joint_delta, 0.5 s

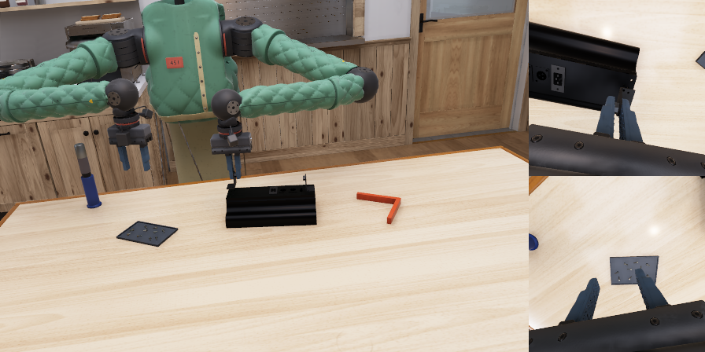R joints 77 46 -80 117 81 -94 -90, 679 -151 182, 0 0 -100, 35 94 0, 54. L joints 69 42 -76 112 -105 95 57, 704 128 131, 0 0 -100, -19 -98 0, 9. Torso joints 661. Base. Camera 1909 113 635, -92 8 -39, 12 99 -8

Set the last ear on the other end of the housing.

L496500499498495496502491
